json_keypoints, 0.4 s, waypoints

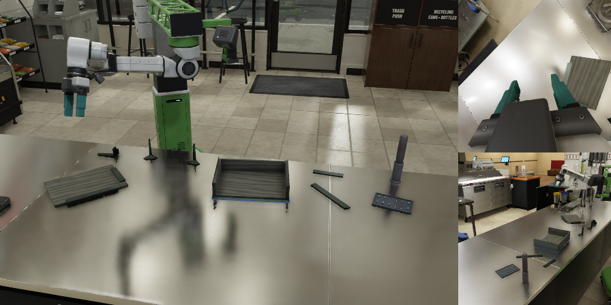R 778 -501 413, 38 -21 -90, -81 -55 -21, 64. Base. Camera 2275 -426 965, -85 28 -45, 32 95 -1
{"arm": {"points": [732.1, -476.4, 521.3, 811.6, -478.0, 422.1, 743.5, -524.2, 404.0]}, "base": [0.0, 0.0, 0.000]}

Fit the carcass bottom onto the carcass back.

{"arm": {"points": [680.3, -491.7, 441.0, 725.0, -483.0, 322.2, 643.9, -505.5, 319.9]}}
